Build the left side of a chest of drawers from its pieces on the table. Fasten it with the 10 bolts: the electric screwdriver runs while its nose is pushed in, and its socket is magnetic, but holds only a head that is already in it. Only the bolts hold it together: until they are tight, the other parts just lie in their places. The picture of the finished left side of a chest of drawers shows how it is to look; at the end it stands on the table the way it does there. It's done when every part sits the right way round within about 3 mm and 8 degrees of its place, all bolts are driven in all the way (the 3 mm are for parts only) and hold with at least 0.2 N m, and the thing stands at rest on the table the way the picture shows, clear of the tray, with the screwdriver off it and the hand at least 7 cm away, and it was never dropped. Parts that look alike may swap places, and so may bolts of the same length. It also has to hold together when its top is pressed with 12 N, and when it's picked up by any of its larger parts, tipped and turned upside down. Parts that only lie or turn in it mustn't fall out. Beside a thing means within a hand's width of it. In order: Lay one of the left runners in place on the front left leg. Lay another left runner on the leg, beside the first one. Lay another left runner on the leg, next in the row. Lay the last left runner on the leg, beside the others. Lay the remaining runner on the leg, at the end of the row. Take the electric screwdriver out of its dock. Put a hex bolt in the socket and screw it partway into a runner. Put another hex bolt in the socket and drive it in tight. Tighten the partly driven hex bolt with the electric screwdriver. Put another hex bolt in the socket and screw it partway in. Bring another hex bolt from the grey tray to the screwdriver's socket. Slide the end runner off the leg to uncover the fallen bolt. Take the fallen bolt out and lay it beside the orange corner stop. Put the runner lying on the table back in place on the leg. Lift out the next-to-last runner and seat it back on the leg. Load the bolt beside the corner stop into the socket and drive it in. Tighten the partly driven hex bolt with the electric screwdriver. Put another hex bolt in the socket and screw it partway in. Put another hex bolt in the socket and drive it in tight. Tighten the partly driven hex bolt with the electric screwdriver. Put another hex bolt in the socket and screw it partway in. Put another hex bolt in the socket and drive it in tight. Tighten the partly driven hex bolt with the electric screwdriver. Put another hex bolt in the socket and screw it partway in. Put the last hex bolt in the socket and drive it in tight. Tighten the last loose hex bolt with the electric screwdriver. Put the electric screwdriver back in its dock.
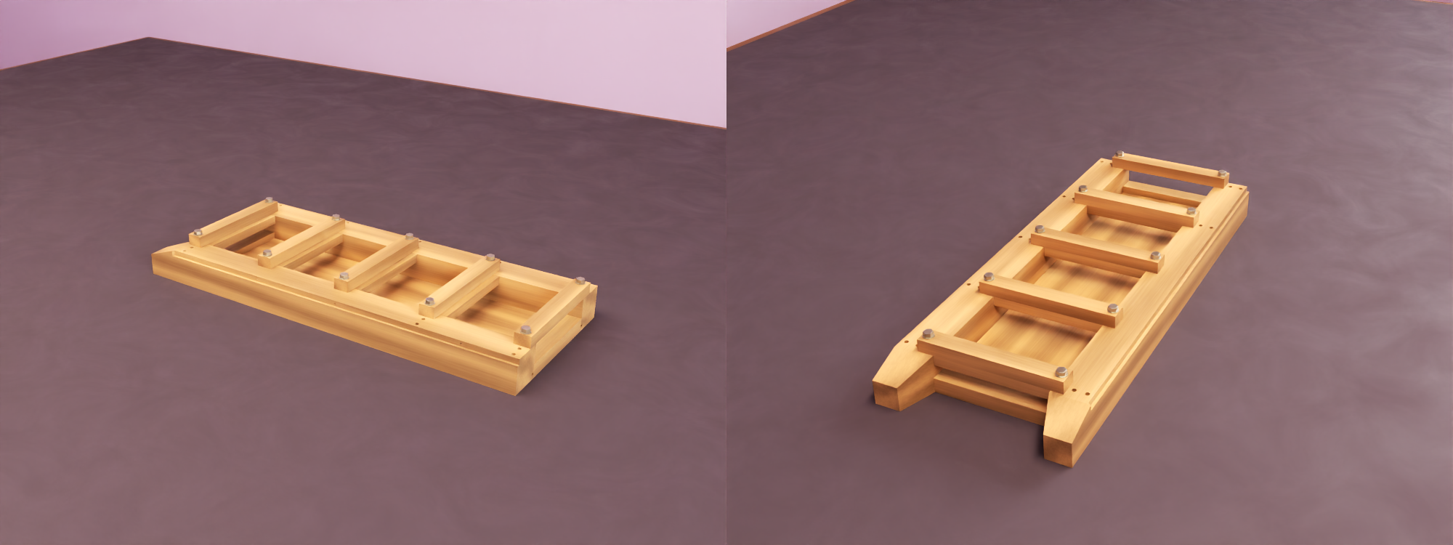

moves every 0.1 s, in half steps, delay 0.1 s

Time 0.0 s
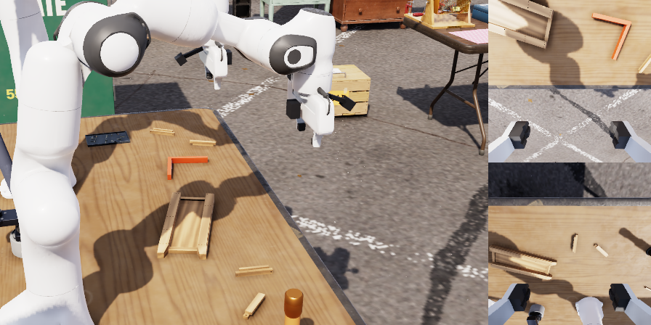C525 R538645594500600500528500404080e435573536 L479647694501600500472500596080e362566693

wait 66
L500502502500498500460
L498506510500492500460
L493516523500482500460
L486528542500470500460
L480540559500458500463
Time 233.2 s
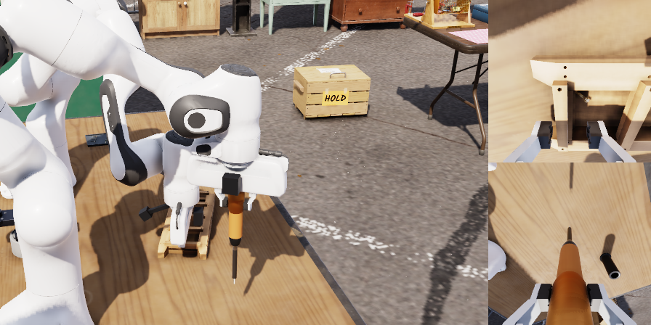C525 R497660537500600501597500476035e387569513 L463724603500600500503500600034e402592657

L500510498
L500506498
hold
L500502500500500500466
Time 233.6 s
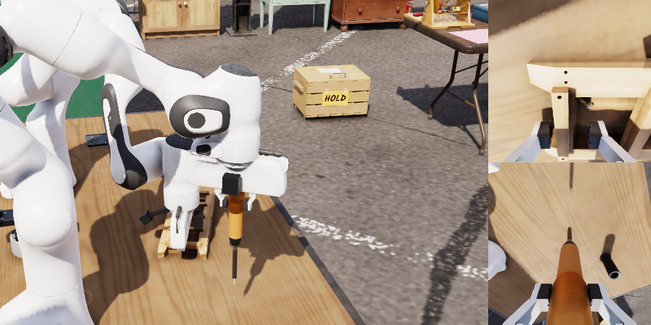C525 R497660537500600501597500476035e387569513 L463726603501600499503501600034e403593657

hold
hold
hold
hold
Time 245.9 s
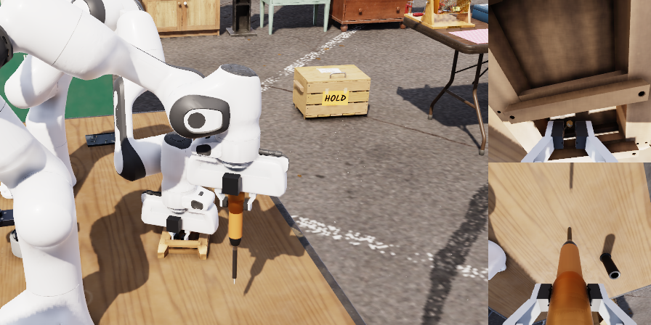C525 R497660537500600501597500476035e387569513 L461728609500600500597500474011e412594671

L500506500
L500506500
L500506500
L500504500
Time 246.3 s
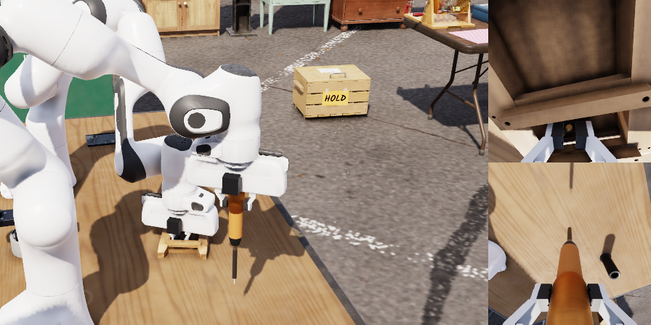C525 R497660537500600501597500476035e387569513 L461729609500600500597500474011e412595671

L500504500
L500506500
hold
hold
L500508500
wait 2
L500510500
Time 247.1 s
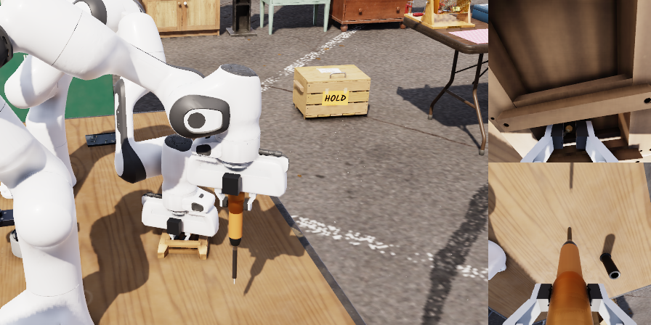C525 R497660537500600501597500476035e387569513 L461729609499600500597501474012e412595671

hold
hold
hold
hold
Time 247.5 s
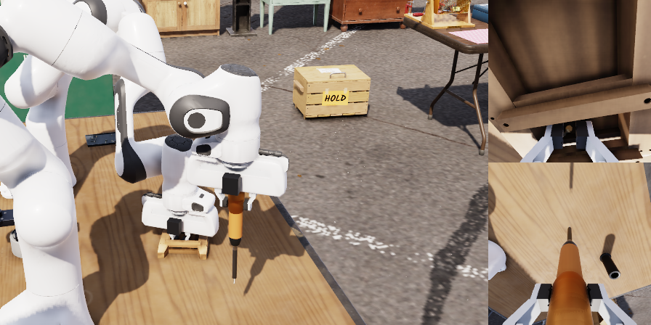C525 R497660537500600501597500476035e387569513 L461729609499600500597501474012e412595671

hold
Le511508506
hold
hold
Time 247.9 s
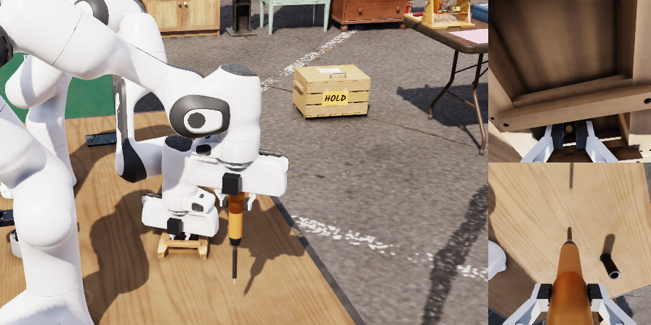C525 R497660537500600501597500476035e387569513 L461729609499600500597501474012e413595672

hold
hold
hold
hold
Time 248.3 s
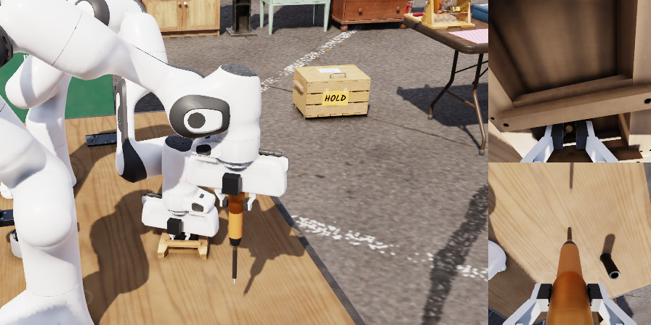C525 R497660537500600501597500476035e387569513 L461729609499600500597501474012e413595673

hold
hold
hold
hold
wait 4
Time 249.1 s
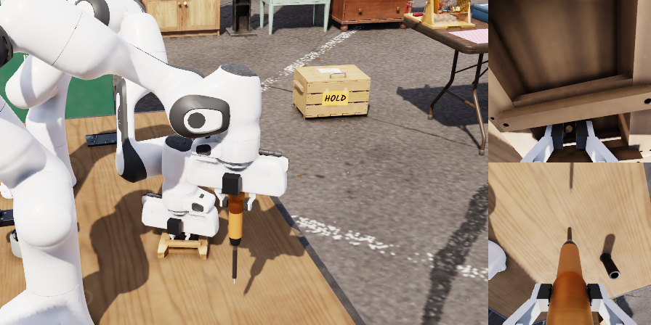C525 R497660537500600501597500476035e387569513 L461729609499600500597501474012e413595673

hold
hold
hold
hold
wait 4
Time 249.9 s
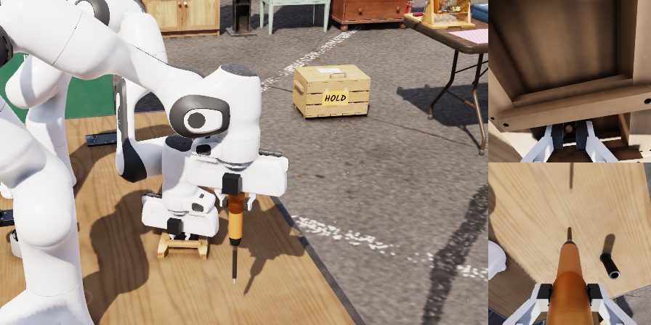C525 R497660537500600501597500476035e387569513 L461729609499600500597501474012e413595673

hold
hold
hold
hold
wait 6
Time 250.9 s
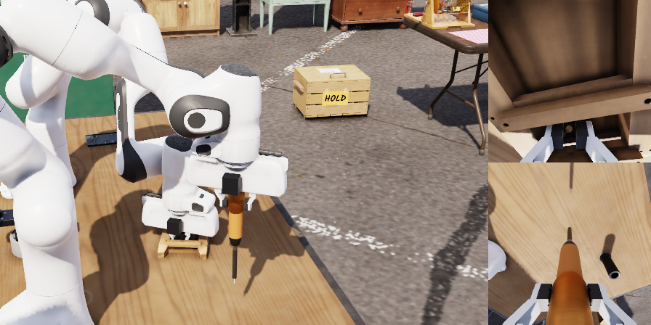C525 R497660537500600501597500476035e387569513 L461729609499600500597501474012e413595673

hold
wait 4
L500506502
L500500502
hold
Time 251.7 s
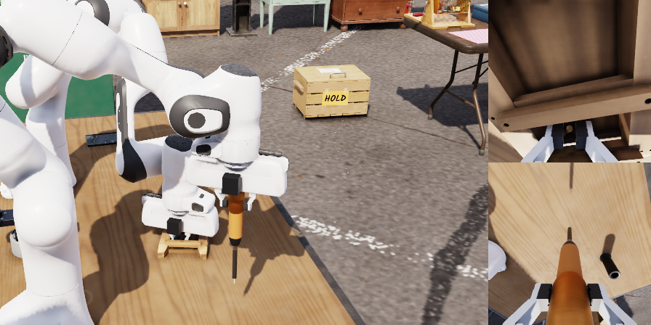C525 R497660537500600501597500476035e387569513 L461729609499600500597501474011e413595673

L500498500
hold
L500498500500500500503
L500500500
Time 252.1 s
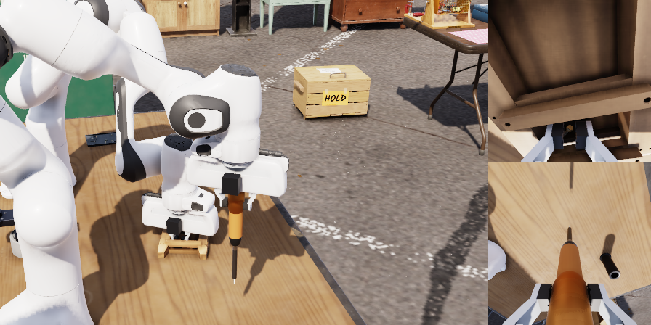C525 R497660537500600501597500476035e387569513 L461729610499600500597501474011e413595673

hold
L500500500500500500497
hold
L500500500
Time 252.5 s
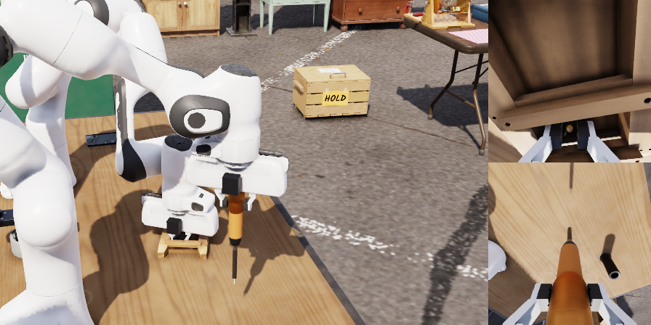C525 R497660537500600501597500476035e387569513 L461729610499600500597501474013e413595673

L500502500
L502504500
hold
L502504500
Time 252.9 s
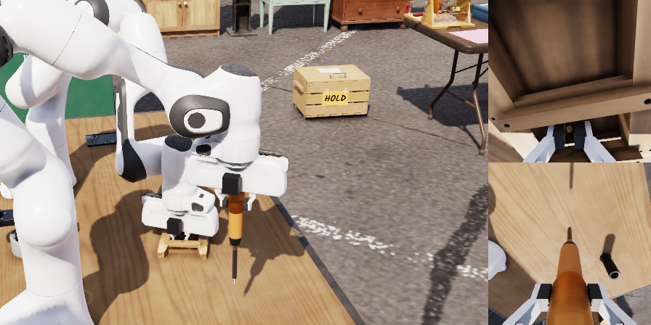C525 R497660537500600501597500476035e387569513 L461729609499600500597501474009e413595672

hold
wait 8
Le506504503
hold
hold
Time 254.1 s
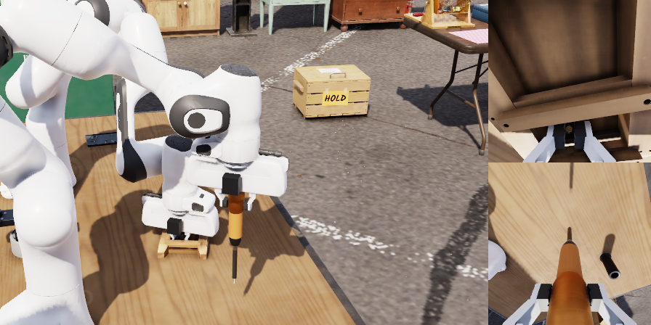C525 R497660537500600501597500476035e387569513 L461729609499600500597501474009e414595673

hold
hold
hold
hold
hold
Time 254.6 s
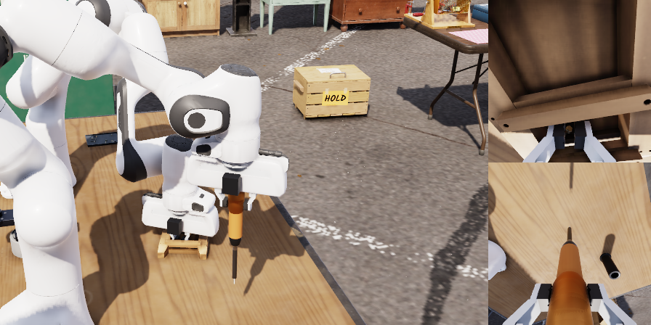C525 R497660537500600501597500476035e387569513 L461729609499600500597501474009e414595673

hold
hold
hold
hold
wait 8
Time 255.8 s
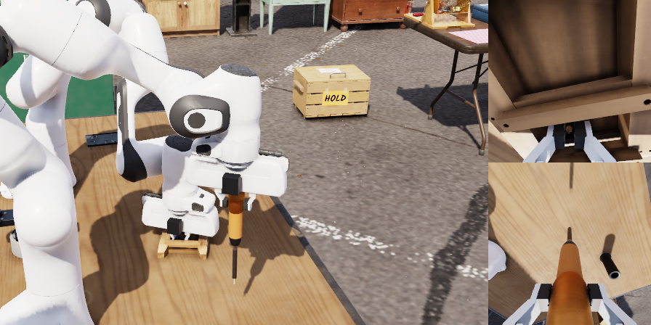C525 R497660537500600501597500476035e387569513 L461729609499600500597501474009e414595673

hold
hold
hold
hold
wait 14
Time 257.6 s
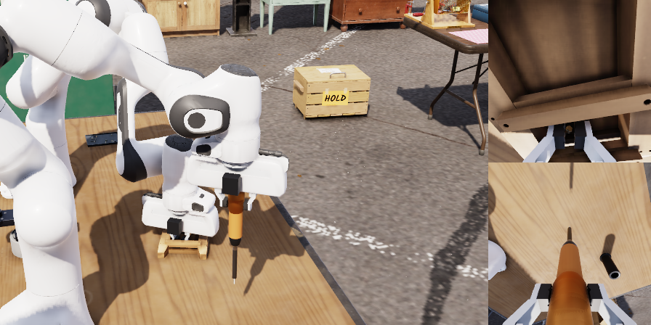C525 R497660537500600501597500476035e387569513 L461729609499600500597501474009e414595673

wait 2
L500500500
L500500500500498500500
L500498500501494504500
L500498500503492507500
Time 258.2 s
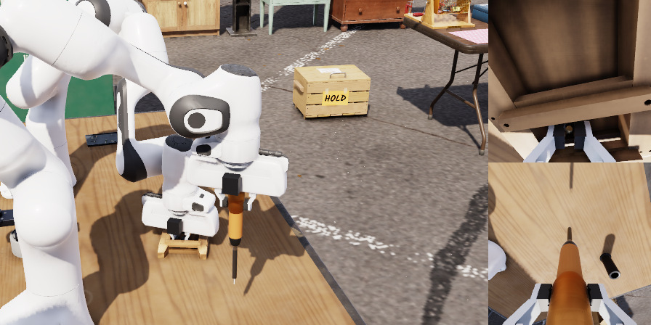C525 R497660537500600501597500476035e387569513 L461729610497600500597502476009e414595673

L500498500502494509500
L500500500503496507500
L500502500
hold
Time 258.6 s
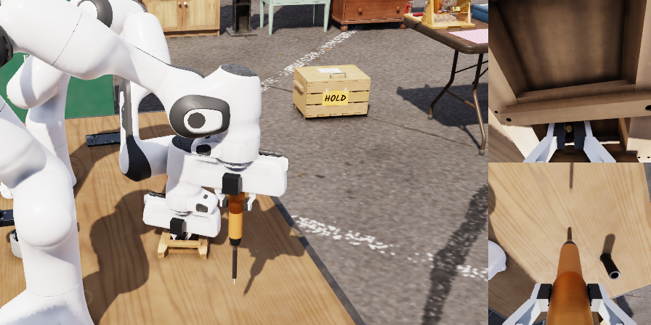C525 R497660537500600501597500476035e387569513 L461729609493600502598507479009e415596674

L500502500
hold
L500504500
hold
hold
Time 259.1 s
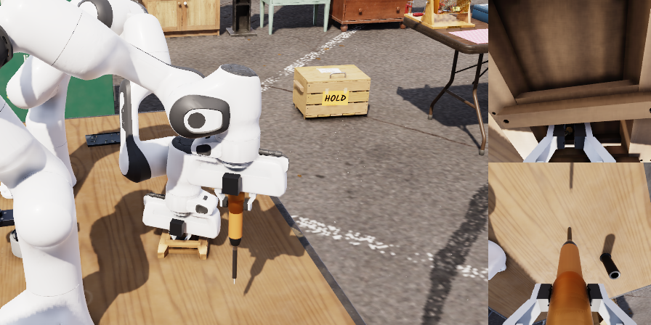C525 R497660537500600501597500476035e387569513 L461730609493600502598507479009e415596674

L500504502
hold
hold
hold
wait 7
